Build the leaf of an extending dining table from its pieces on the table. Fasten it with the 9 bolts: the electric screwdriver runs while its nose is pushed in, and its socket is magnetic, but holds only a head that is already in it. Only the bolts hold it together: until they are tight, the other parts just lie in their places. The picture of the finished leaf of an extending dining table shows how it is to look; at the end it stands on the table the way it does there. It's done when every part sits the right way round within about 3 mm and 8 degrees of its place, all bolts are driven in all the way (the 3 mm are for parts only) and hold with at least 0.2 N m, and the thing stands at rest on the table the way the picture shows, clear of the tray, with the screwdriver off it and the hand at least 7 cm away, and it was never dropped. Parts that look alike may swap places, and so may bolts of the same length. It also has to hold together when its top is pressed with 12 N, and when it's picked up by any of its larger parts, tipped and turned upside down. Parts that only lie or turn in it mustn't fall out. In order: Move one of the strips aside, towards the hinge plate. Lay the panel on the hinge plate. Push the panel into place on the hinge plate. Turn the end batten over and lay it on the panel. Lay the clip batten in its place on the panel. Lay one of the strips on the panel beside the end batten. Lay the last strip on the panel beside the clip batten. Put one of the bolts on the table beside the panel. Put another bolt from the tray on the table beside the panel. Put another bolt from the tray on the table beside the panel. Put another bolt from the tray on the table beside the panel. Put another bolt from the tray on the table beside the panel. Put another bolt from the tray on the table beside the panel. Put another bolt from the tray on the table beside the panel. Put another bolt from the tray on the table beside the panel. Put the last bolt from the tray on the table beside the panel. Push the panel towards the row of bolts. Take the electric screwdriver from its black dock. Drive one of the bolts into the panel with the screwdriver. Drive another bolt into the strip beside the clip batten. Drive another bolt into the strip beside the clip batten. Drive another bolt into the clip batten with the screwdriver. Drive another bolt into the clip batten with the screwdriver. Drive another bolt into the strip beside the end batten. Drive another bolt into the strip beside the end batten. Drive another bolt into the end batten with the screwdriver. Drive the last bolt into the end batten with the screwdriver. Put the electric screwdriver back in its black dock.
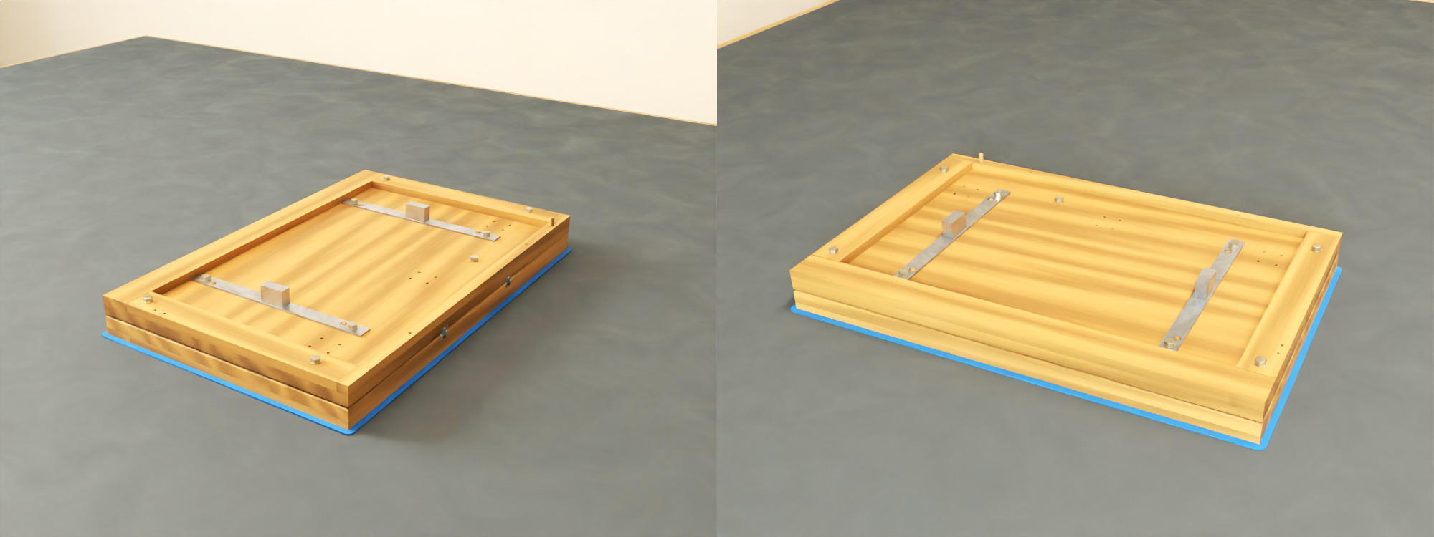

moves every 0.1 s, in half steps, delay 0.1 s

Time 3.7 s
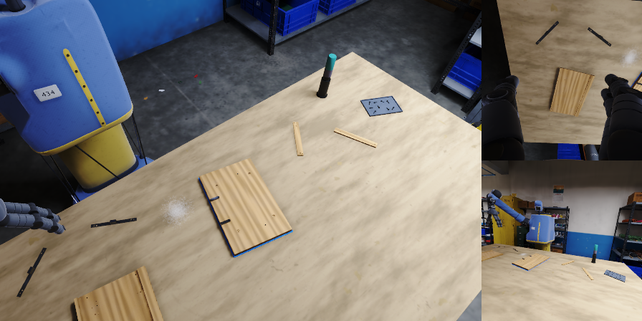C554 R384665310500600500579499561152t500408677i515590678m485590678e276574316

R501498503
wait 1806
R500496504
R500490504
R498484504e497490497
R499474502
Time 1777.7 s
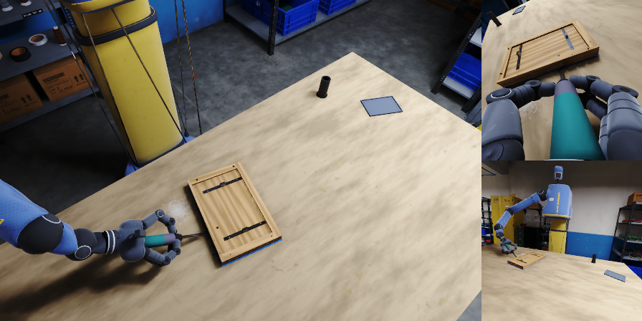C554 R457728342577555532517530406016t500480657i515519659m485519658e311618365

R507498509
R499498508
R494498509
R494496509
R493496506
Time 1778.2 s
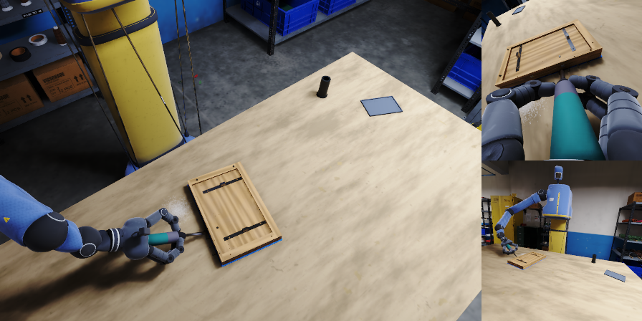C554 R459729344577556532517530406016t500480657i515519659m485519658e311619365

R492494503
R491494501
R490494498
R491494496
R493494497e500492494
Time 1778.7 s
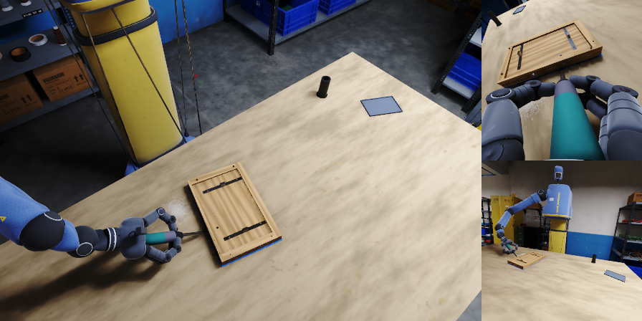C554 R456728344577556531517530406016t500480657i515519659m485519658e310618365

hold
R497496501
hold
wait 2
R501494503
R501490503
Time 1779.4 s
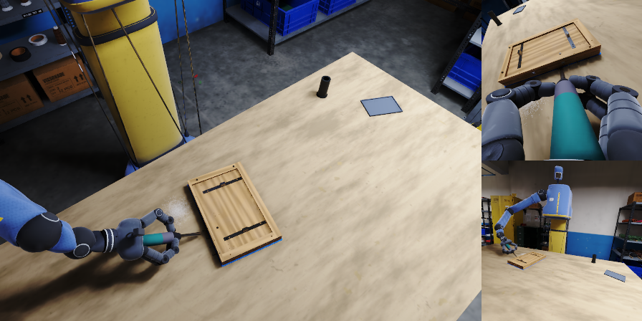C554 R455728343577556532517530406016t500480657i515519659m485519658e309617365

R501484503
R499474502
R497466501497498501500
R497458501490494498500
R498452506482488497500
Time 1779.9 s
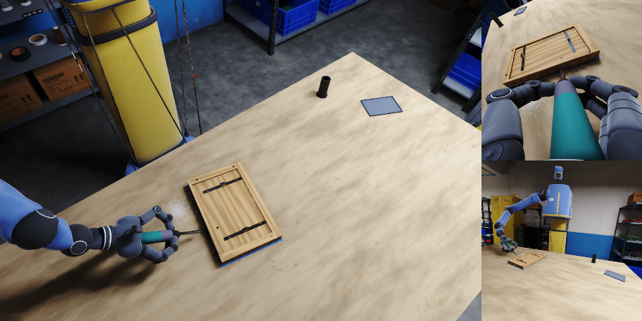C554 R455723343577556531518528406016t500480657i515519659m485519658e307615364

R493452506471480492500
R491460505463474489500
R491476505462470487500
R491490505461470484500e497480490
R491506507462470482500
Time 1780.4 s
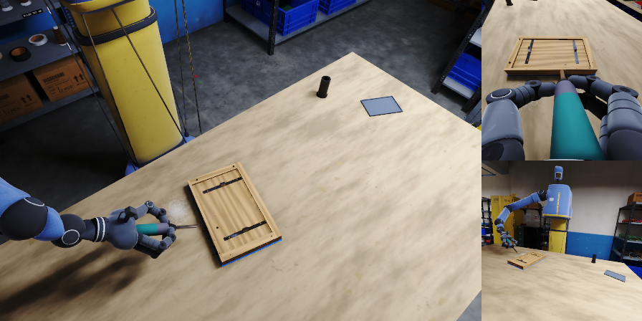C554 R453715344575558531539498408016t500480657i515519659m485519658e303608362

R491516505464472481500
R494528504467474480500
R497538503471478482500
R499540502476482484500
R499536502483488489500
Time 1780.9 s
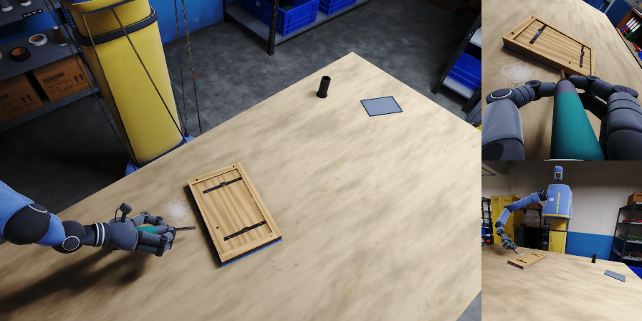C554 R452722344578554532555464425016t500480657i515519659m485519658e304608362

R499526502491494494500
R501520503
R499512502497500501500
R498504504
R498500504
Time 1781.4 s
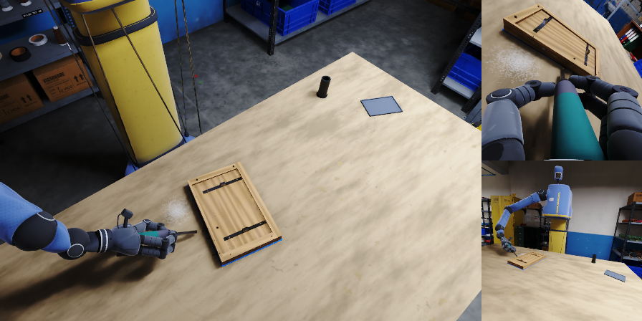C554 R452729344579553532557458429016t500480657i515519659m485519658e308613362

hold
R499496502
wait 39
Rm500488494
hold
hold
hold
hold
hold
hold
hold
hold
hold
hold
hold
hold
hold
hold
hold
hold
hold
hold
R502496501502498501500
R507496499505498504500e520498489
R510498497507498505500
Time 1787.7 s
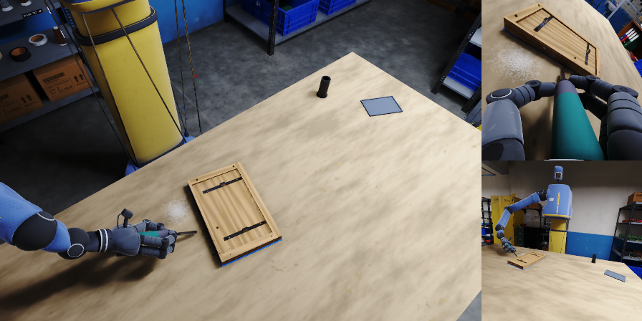C554 R452729344579553532557458429016t500480657i515519659m485519658e308613362

R512498498507498505500
R512498498509498506500
R512496498509498506500
R510496497507498505500
R507500499505498504500
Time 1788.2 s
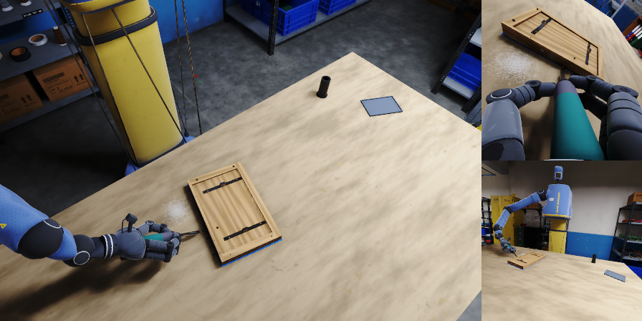C554 R455729343576553538560466428016t500480657i515519659m485519658e314613360

R504502502503498503500
R502502501
R499494502
Ri500490496
R501492503
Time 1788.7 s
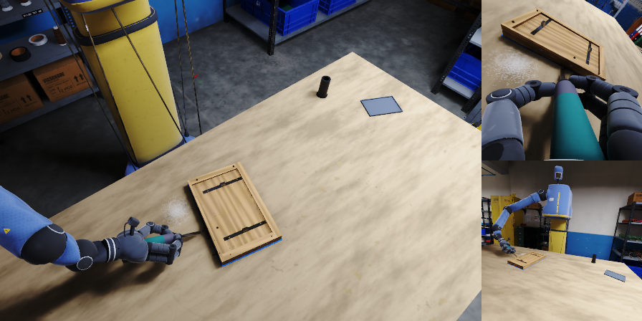C554 R455730343575553540561469427016t500480657i515519659m485519658e317613359

hold
hold
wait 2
R501494503
R504492506
R506492507
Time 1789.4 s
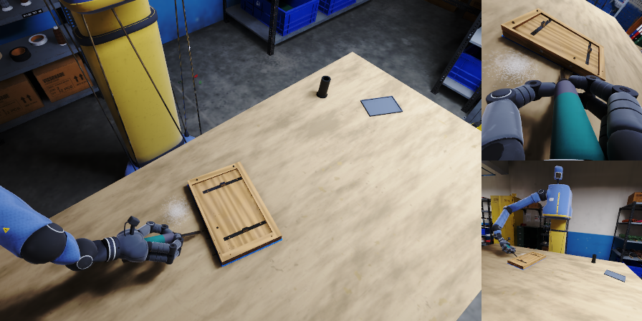C554 R456730343574553540561469427016t500480657i515519659m485519658e317613359

R506494507
R507496505
R507496505
R505496504500500500500m500488493
R505496504
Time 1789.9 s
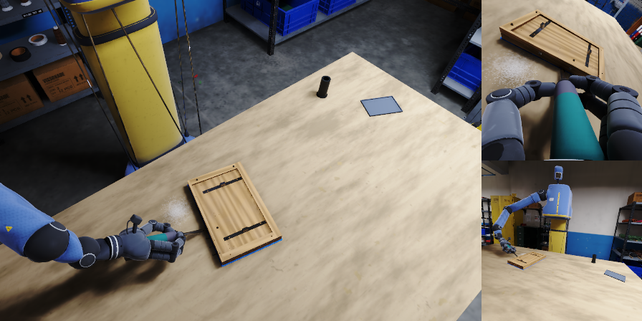C554 R457729344574553540561469427016t500480657i515519659m485519658e317614359

R505496504
R505496504
hold
R505496504
R504498506
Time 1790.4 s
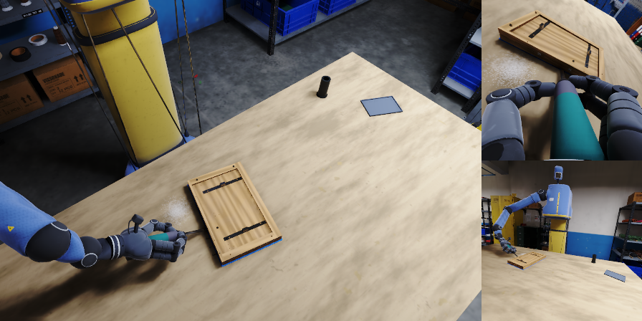C554 R458729344574553540561469427016t500480657i515519659m485519658e318614359

hold
R504498506509506506500
R504498506521514513500
R504498506505504504500
R504498506471478482500
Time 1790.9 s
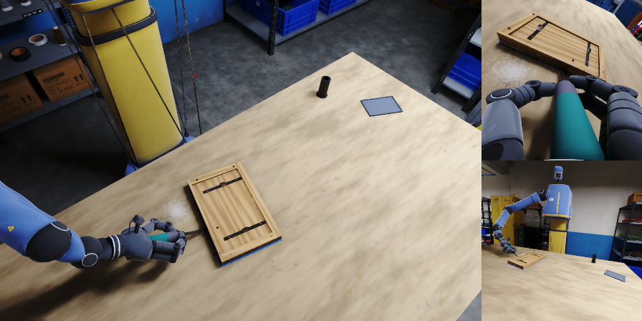C554 R458729344574554540558478422016t500480657i515519659m485519658e318615359

R504498506469478481500
R505498504498498499500
R502500505517510507500
R500502504513508499500
R500504504508502490500
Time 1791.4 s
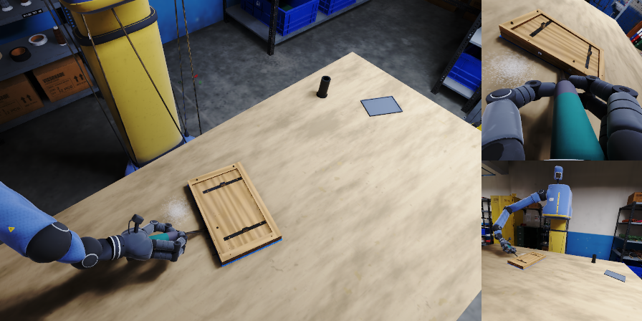C554 R458730344575552541561469427016t500480657i515519659m485519658e318615359

R500506504507500488500
R500506504509500489500
R502504505507500488500
R502502505506500490500
R502502505506500491500
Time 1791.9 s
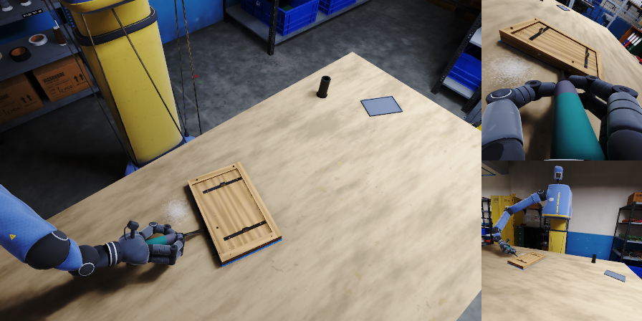C554 R457731344580542544558468425016t500480657i515519659m485519658e320620361

R504502506503500493500
R506500507502500496500
R504498506
R500496504
R496496500
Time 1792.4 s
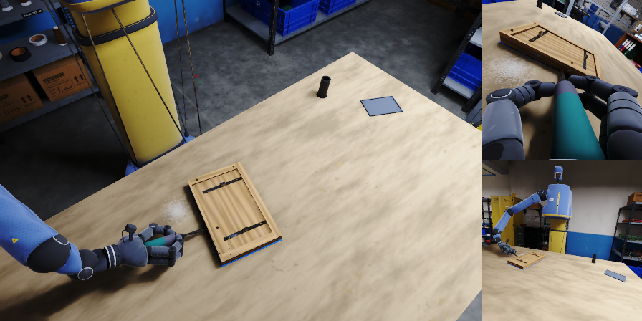C554 R457732343581538545557468424016t500480657i515519659m485519658e320621362

R488494497
R481492492
R478492491e499488493
R483492493
R489494495
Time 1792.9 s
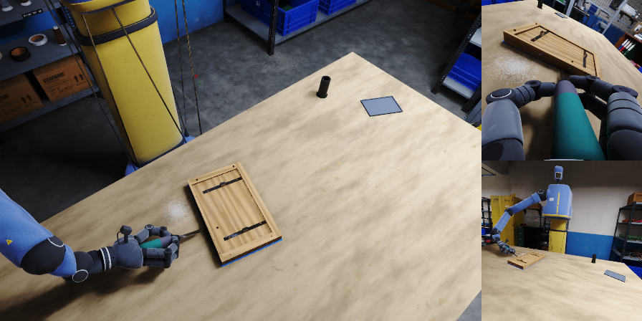C554 R453731342581538545557468424016t500480657i515519659m485519658e318619362

R494496500
hold
hold
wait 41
R499494502499500502500
R499494502500502506500
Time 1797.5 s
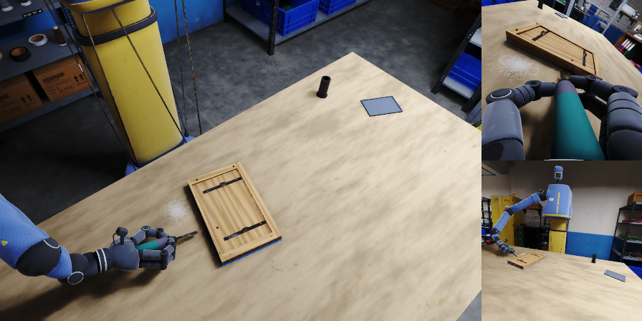C554 R452731341581538545557468424016t500480657i515519659m485519658e318619361

R503490503501504513500
R504488506501506518500
R506486507502508522500
R507488509501508524500i500490495
R508488507501506520500
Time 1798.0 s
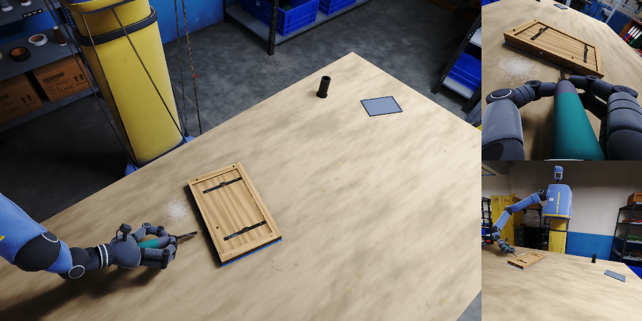C554 R453730341578547542557476421016t500480657i515519659m485519658e316616361

R505490504499504513500
hold
R501494503
hold
hold
hold
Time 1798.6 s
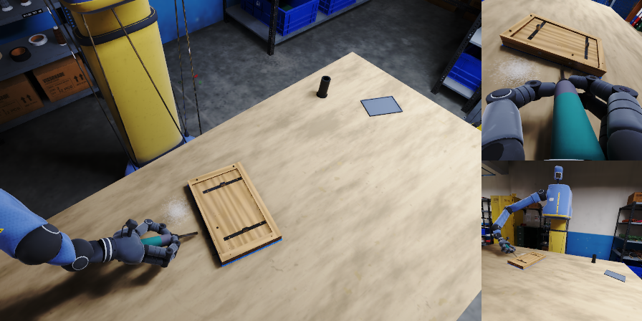C554 R454729342574554540556481420016t500480657i515519659m485519658e315614360

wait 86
R501496503498500499500
R504496506496498498500
R506494507493494497500
R509494506491492496500
R507496505491494496500
R504498506
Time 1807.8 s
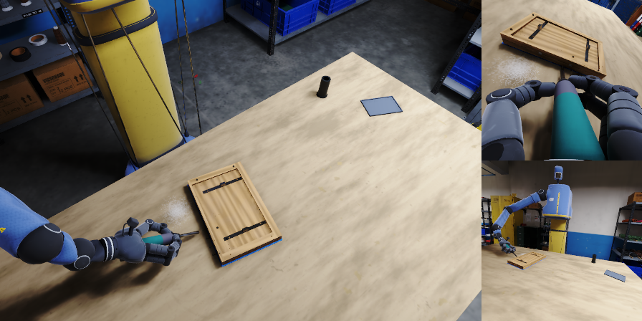C554 R455729342574554540559477422016t500480657i515519659m485519658e316614359

R500500504
R501500503
R501502503
R501502503
hold
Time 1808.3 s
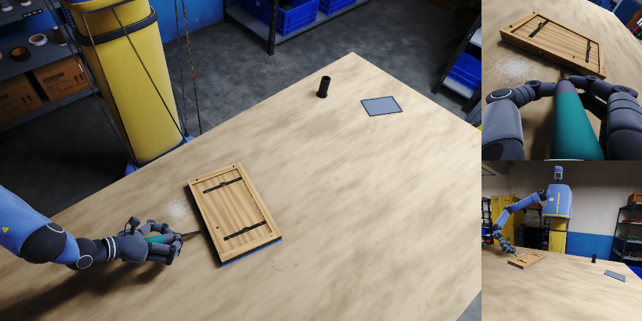C554 R456730343574554540559475424016t500480657i515519659m485519658e316615360

R499494502m500489494
R499492502
hold
hold
hold
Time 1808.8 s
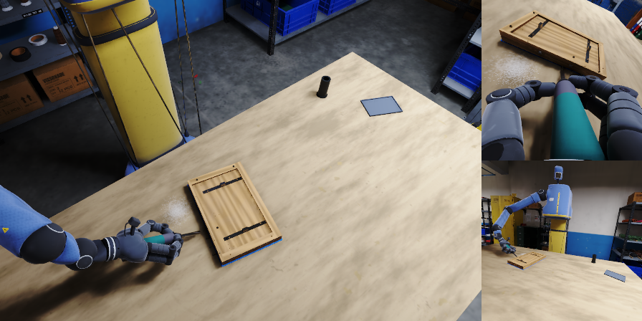C554 R455730343574554540559475424016t500480657i515519659m485519658e316614360

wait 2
R501494503
R505492504
R507492505
R506496507
R504496506
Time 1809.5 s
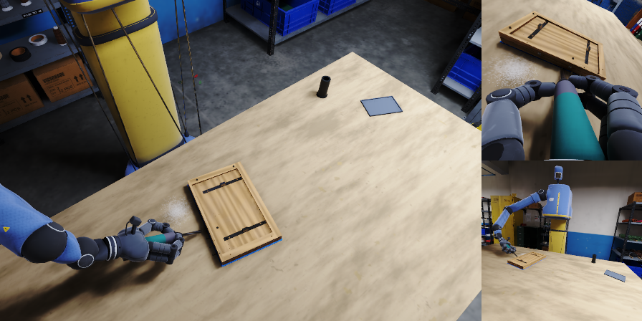C554 R457729343574554540559475424016t500480657i515519659m485519658e316615360

R504496506
hold
R502496505
R502496505
hold
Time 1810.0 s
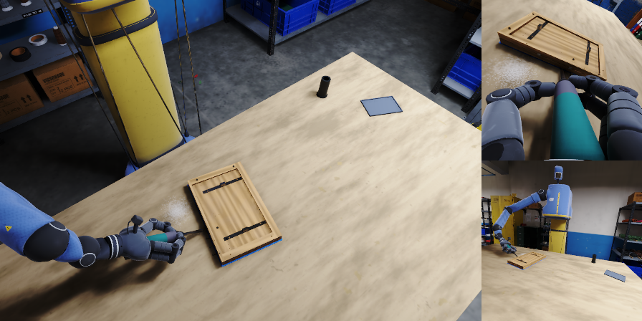C554 R457729344574554540559475424016t500480657i515519659m485519658e317615360

R503498503
hold
R503496503507506505500
R501494503519514512500
R501496503502502501500
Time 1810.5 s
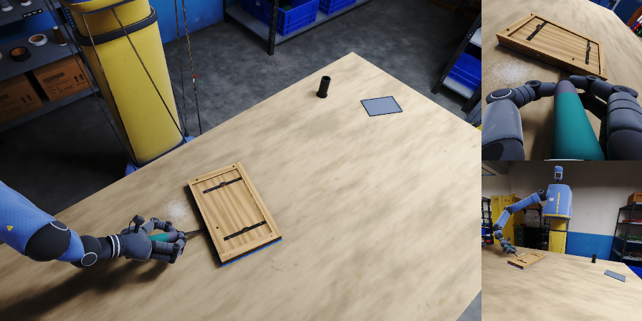C554 R458729344574554540557479421016t500480657i515519659m485519658e317615360

R500498500468476483500
hold
R501496503500500500500
R498500506517512507500
R497500503513508499500
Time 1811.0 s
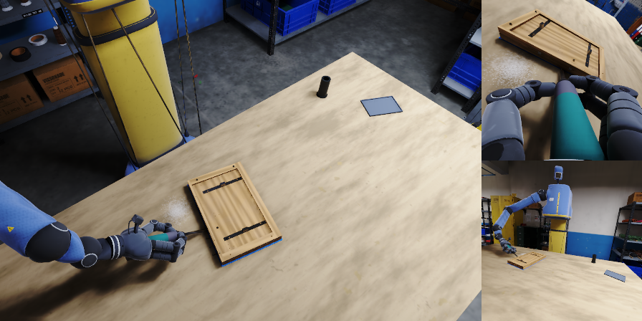C554 R458730344574553540560472426016t500480657i515519659m485519658e317615360

R497502501507502492500
R497504501507500488500
R497504501507500488500
R497504501506500490500
R500502500506500491500
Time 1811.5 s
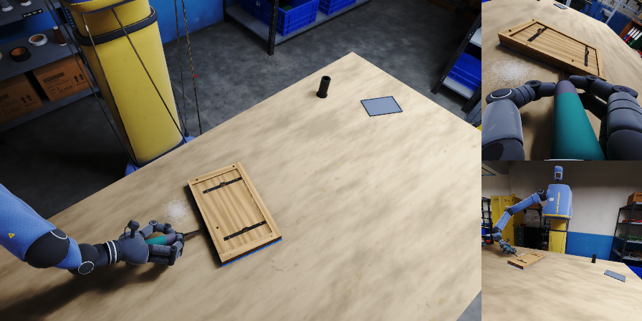C554 R457731344579544543557473422016t500480657i515519659m485519658e318619362

R499502502504500491500
R501500503502500494500
R501498503
R499496502
R497496501500500500500
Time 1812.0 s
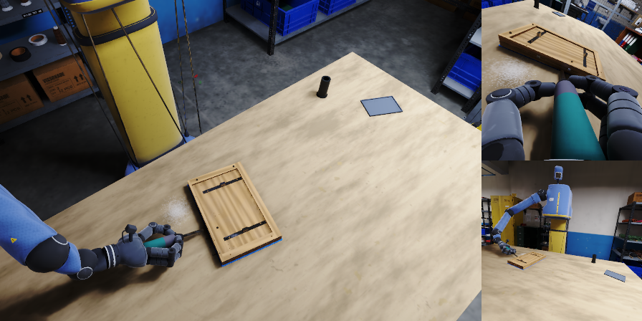C554 R457732343581539544556473422016t500480657i515519659m485519658e320622363

R492494499
R485492494
R480492490
R479492489
R484494491
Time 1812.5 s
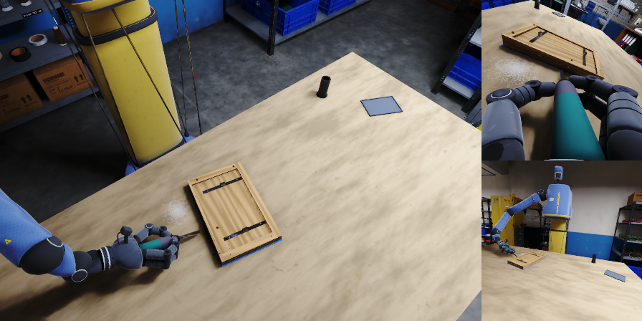C554 R453731341581538544555473421016t500480657i515519659m485519658e318621363

R489494495
R494496500
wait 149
Rm500488493
hold
hold
hold
hold
hold
hold
hold
hold
hold
hold
hold
hold
hold
hold
hold
hold
hold
hold
hold
hold
hold
hold
hold
hold
hold
hold
hold
hold
hold
hold
hold
hold
hold
hold
hold
hold
hold
hold
hold
hold
hold
hold
hold
R499494502
R499494502501502503500
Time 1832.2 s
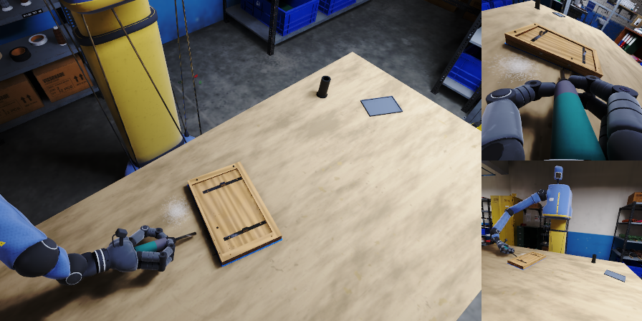C554 R451731340581538544556473421016t500480657i515519659m485519658e317620363

R501492503504504510500e503492493
R505490504508506516500
R509486504511508522500
R510488506514508525500
R513486505513508527500
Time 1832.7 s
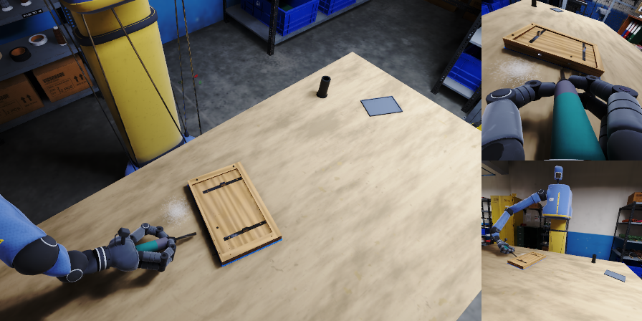C554 R452730340579544543554483418016t500480657i515519659m485519658e316618362

R511488505513508527500
R509488504509508521500
R505492504505504513500
R501494503503502508500
R501494503501500503500
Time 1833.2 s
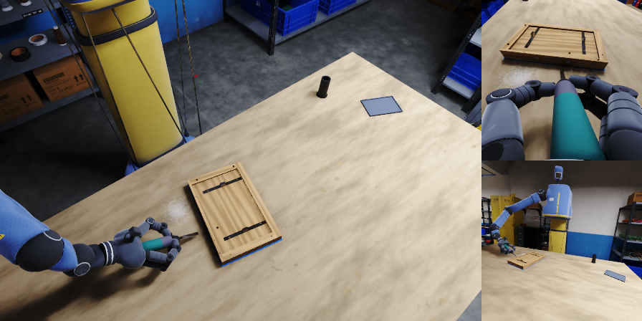C554 R454729341572554543550502413016t500480657i515519659m485519658e318616360

hold
hold
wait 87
R503496503
R504498506498500499500
R508498507496498498500
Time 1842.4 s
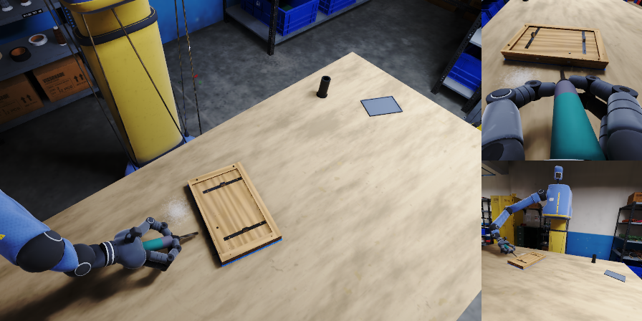C554 R454729341572554543550503413016t500480657i515519659m485519658e318616360

R508498507496498498500
R509496506496498498500
R504500506
R502500505
R500502504
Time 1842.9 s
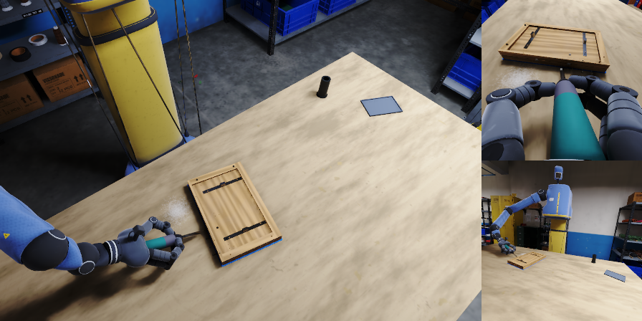C554 R456729342572554543551500414016t500480657i515519659m485519658e319617360

hold
R499494502
R499492502
hold
hold
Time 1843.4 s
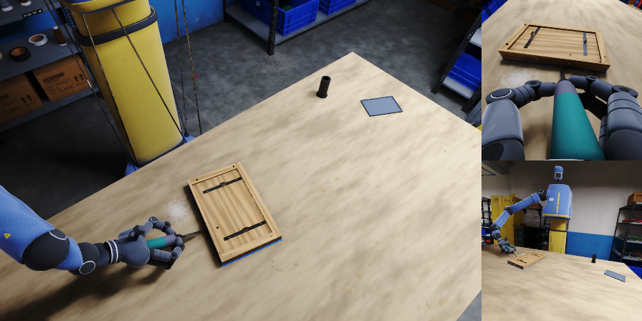C554 R456730342572554543551500414016t500480657i515519659m485519658e319617360

hold
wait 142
R500494504
R504494506
R506494507
R506496507
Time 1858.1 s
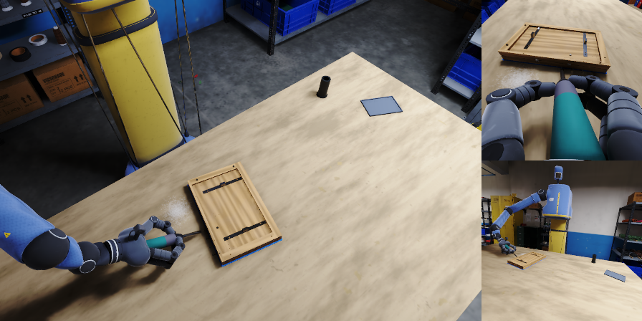C554 R457729343572554543551500414016t500480657i515519659m485519658e319617360

R505496504
R505496504
R505494504
R504494506
R502496505
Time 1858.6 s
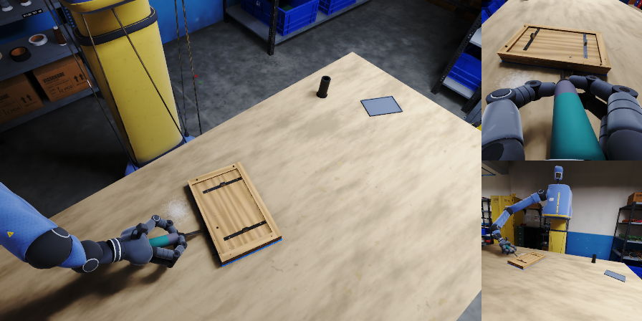C554 R458729343572554543551500414016t500480657i515519659m485519658e320618360

hold
R501498503
R503498503
R503498503508506507500
R502496505518514514500
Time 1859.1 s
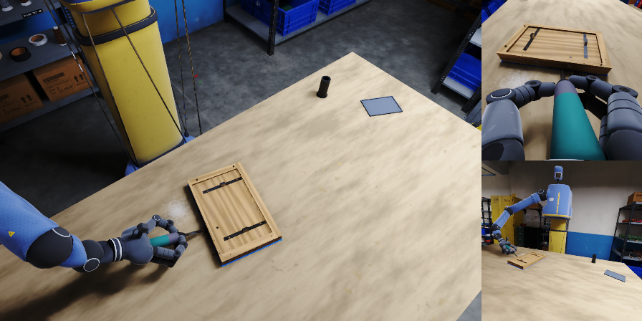C554 R458730344572554543551501414016t500480657i515519659m485519658e320618360

R502496505498500499500
R501498503468476478500
R501498503474480483500
R503496503504502502500
R500498504517510507500
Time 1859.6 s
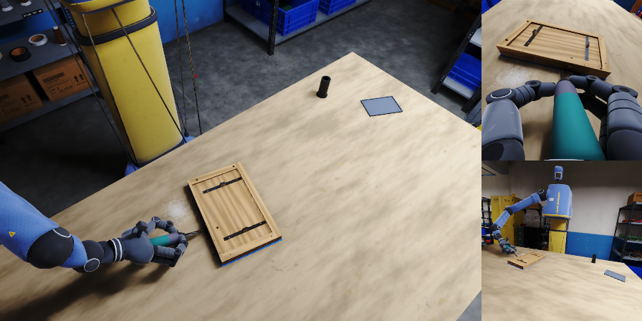C554 R459730343572554543555493417016t500480657i515519659m485519658e320618360

R498502504512506498500
R497504501507502492500
R497506501506500490500
R499506502507500488500
R499506502506500490500
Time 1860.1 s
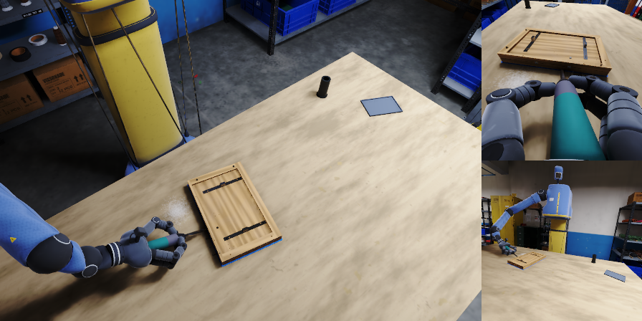C554 R458731343576547546552500414016t500480657i515519659m485519658e321621362

R499504502506500491500
R499502502505500493500
R498500504502500494500
R500496504501500498500
R499496502
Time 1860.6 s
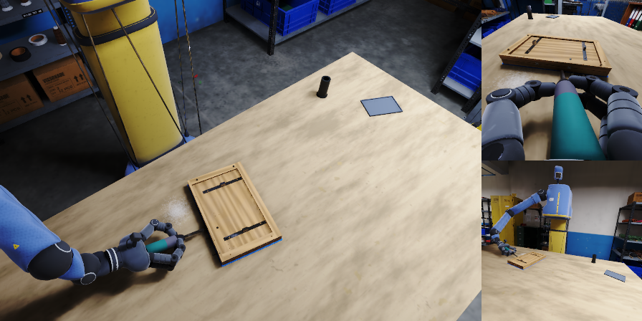C554 R457732343579539548552500414016t500480657i515519659m485519658e324624363

R496494500
R491494496
R484492491
R480492490
R480492490
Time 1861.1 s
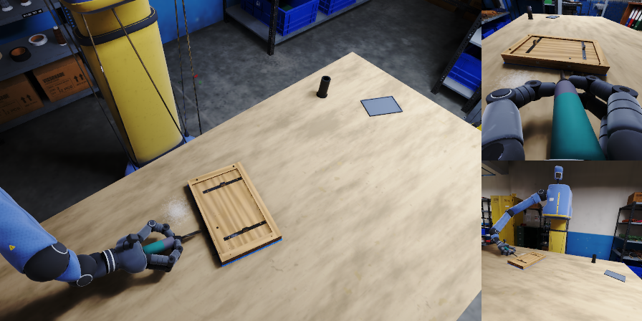C554 R455732342579539548552501414016t500480657i515519659m485519658e323623363

R484494491
R490494494
hold
R499496502
hold
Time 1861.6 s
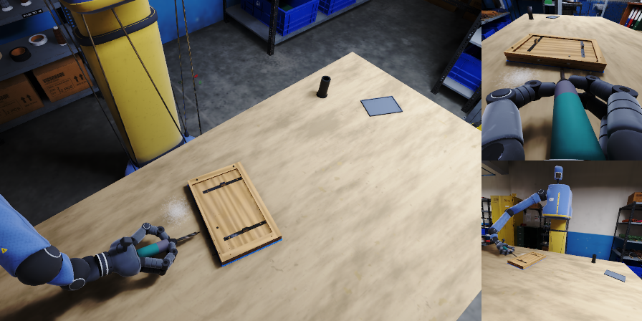C554 R452731340579539548552501414016t500480657i515519659m485519658e322622362

hold
hold
hold
hold
hold
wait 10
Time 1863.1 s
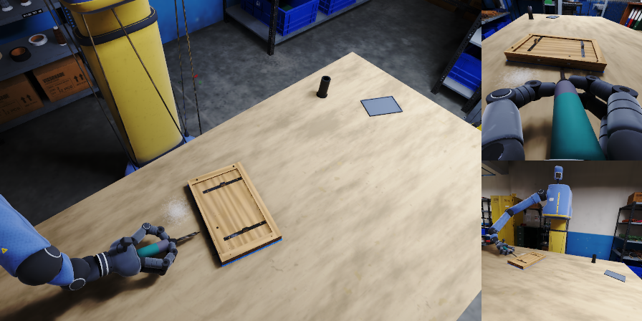C554 R452731340579539548552501414016t500480657i515519659m485519658e322622362

hold
hold
hold
hold
hold
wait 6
